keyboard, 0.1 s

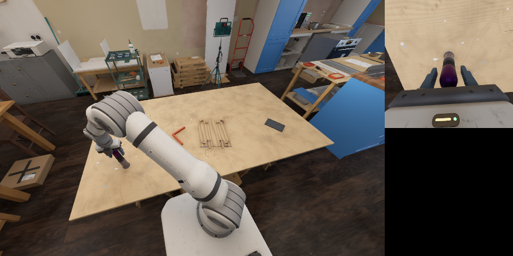R -451 673 396, -1 100 4, 97 0 25, 58. Base. Head -19 48. Camera 824, 0 74 67, 100 0 0

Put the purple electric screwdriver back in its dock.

> r1
